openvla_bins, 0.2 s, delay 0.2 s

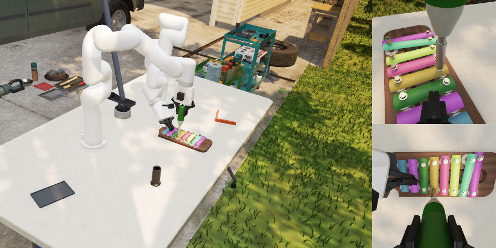R -21 -70 1783, -13 86 49, 90 32 -31, 35. L -86 14 1900, 50 84 -20, -71 27 -66, 0. Camera 1010, 12 -86 -49

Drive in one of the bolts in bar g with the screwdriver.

129 128 129 126 127 129 73 128 128 128 128 128 128 2
